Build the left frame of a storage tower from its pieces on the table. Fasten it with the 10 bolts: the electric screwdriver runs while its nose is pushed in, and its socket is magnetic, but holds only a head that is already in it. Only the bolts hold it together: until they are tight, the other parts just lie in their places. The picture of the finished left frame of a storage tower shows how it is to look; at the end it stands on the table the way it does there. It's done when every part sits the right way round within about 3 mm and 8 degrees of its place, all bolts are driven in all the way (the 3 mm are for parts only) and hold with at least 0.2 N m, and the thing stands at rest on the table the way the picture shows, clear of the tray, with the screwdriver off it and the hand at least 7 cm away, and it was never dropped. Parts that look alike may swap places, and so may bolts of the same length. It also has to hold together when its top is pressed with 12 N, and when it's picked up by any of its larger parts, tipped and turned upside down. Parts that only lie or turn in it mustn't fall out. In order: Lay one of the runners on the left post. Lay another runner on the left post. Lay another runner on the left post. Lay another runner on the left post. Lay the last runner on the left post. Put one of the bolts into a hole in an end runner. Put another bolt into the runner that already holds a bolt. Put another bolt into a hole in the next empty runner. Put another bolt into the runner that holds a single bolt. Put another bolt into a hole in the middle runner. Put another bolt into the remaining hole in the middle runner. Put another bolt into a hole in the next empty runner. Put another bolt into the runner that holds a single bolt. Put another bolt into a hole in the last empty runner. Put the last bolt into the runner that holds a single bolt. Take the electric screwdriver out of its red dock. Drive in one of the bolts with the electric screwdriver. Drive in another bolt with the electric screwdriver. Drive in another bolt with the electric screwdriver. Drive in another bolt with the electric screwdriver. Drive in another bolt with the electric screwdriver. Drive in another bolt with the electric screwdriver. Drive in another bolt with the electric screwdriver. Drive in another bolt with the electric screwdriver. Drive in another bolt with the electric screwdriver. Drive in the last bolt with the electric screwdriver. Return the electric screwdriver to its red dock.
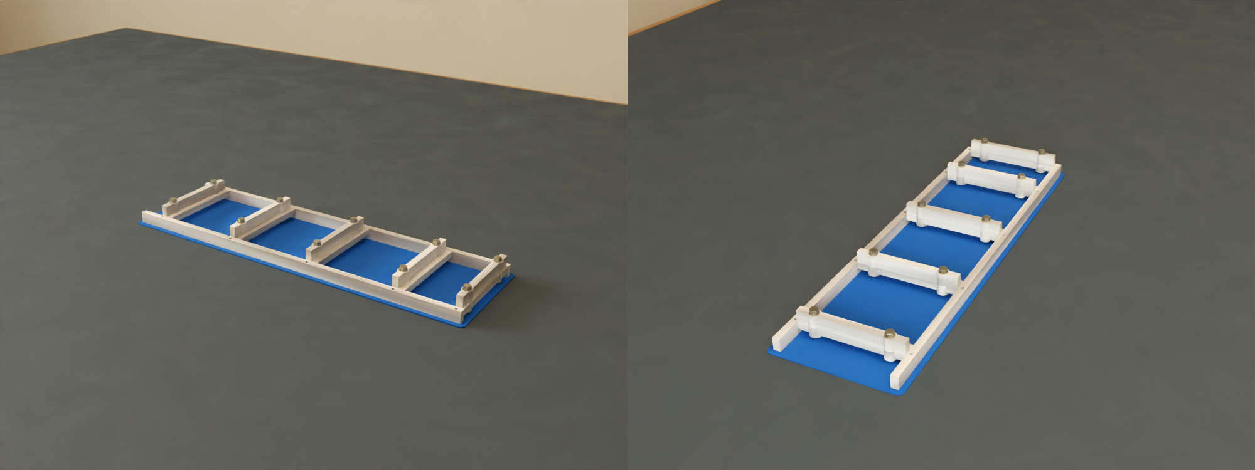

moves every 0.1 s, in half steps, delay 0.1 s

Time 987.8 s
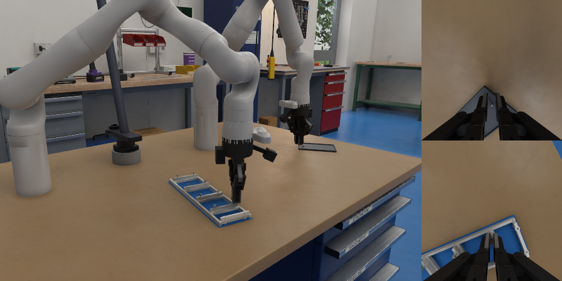C515 R519592454500600501501501400005e463471492 L593593596506600504451499587013e555443580

R500502497500560500500
R499502499499554501500e511524532
R499502499500542500500e511524532
R499502499500524500500
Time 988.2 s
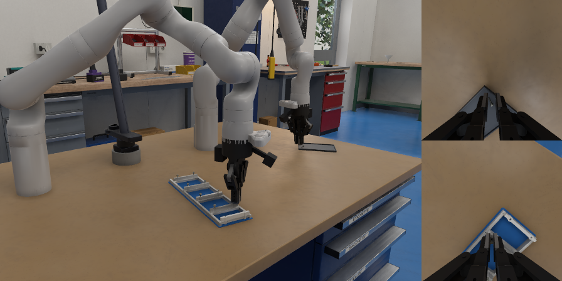C515 R519592453500600501459501409005e464475497 L593593596506600504451499587013e555443580

R500502500500510500500
hold
hold
hold
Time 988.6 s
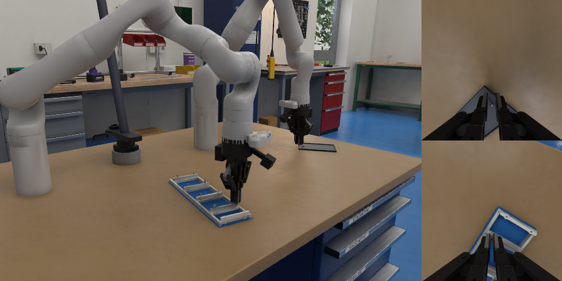C515 R519592452500600501449501414005e465477499 L593593596506600504451499587013e555443580

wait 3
R500502500500498500514
R500502500500498500509
hold
hold
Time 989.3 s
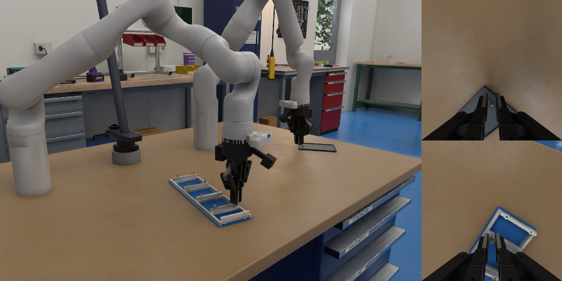C515 R519592452500600501449501414016e465477499 L593593596506600504451499587013e555443580

R500498500500498500500
R501498501500486500500
R501498501500472500500
R501498501500456500500
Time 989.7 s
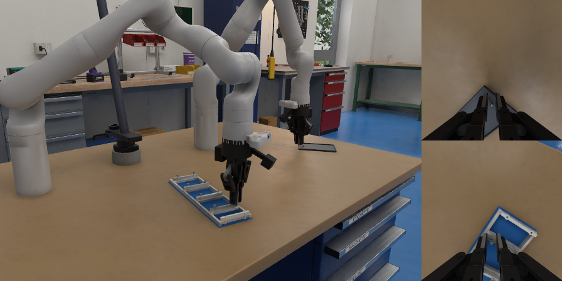C515 R519592452500600501453501412015e465476499 L593593596506600504451499587013e555443580

R503498503500446500500
R502498504500442500500
R500498503500442500500
R500498503501440499500
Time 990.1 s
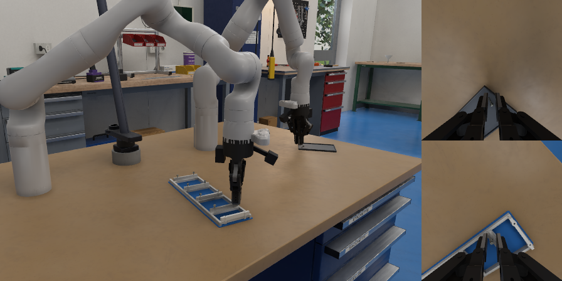C515 R520592453499600501488501401015e464474496 L593593596506600504451499587013e555443580

R499500504500440500500
R499500504500442500500
R500500506500442500500
R499500501499440499500
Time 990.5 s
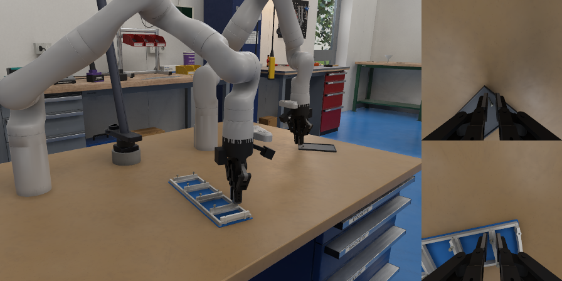C515 R519592455499600501532502405015e463471492 L593593596506600504451499587013e555443580

R499500504500440500500
R497500506500440500500
R497500500500440500500
R496500502500440500500
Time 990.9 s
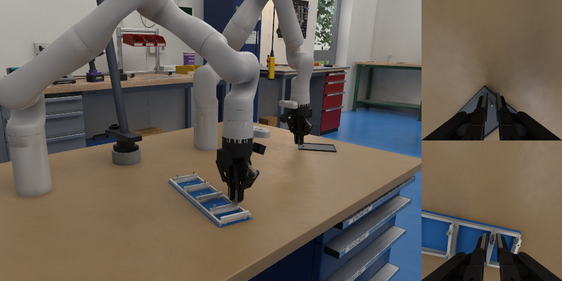C515 R519592456499600500570501429015e461469488 L593593596506600504451499587013e555443580

R496500504500440500500
R497498503500438500500
R496500499500438500500
R496500502500438500500
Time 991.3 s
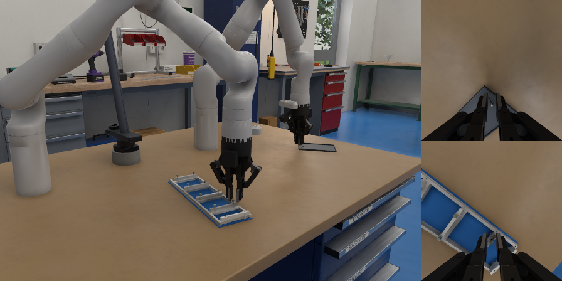C515 R518592457499600500594501467015e460467484 L593593596506600504451499587013e555443580

R494500500500438500500
R496500502500438500500e494492486
R497498497500440500500
R497498500500440500500
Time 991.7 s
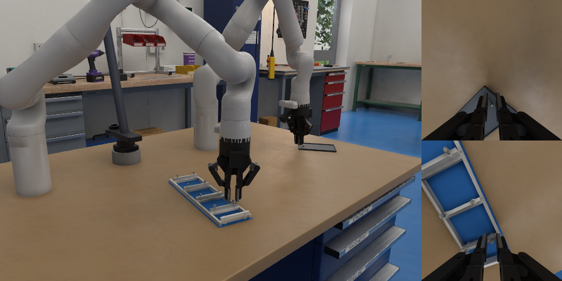C515 R516592457499600499599501513015e458465480 L593593596506600504451499587013e555443580

R497500497500438500500
R496502499500438500500
R496500499501438499500
R497498497501438499500
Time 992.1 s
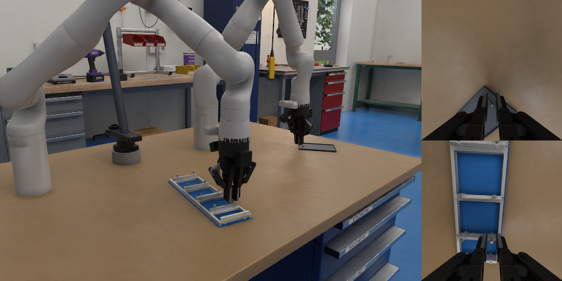C515 R515592456499600499583502556015e457464475 L593593596506600504451499587013e555443580

R497498497500438500500
R497500497500438500500
R498500496500440500500
R497502494500440500500
